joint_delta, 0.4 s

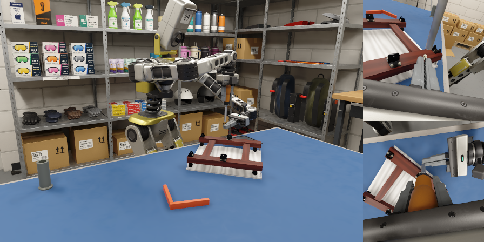R joints 94 2 -80 87 -86 101 -80, 391 66 255, -1 1 -100, 26 97 0, 35. L joints 36 41 -53 84 132 -72 85, 393 76 103, -26 -94 -22, -97 26 0, 2. Torso joints 390. Base. Camera 1036 -1170 507, -58 77 -26, 80 60 1

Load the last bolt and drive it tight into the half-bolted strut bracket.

R497502497504496497501466 L500500500500500500500498 B500500500
